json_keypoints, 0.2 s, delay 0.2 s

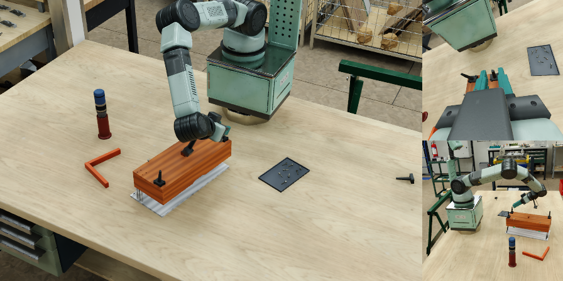R 365 74 180, -84 0 -54, 10 98 -16, 25. Camera 1664 733 1239, -70 -38 -61, -47 88 0
{"arm": {"points": [465.5, 74.4, 244.7, 362.4, 52.0, 183.2, 367.0, 96.4, 176.0]}}

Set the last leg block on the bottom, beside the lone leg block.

{"arm": {"points": [451.6, 123.9, 278.8, 347.3, 101.6, 215.3, 359.6, 163.4, 205.4]}}
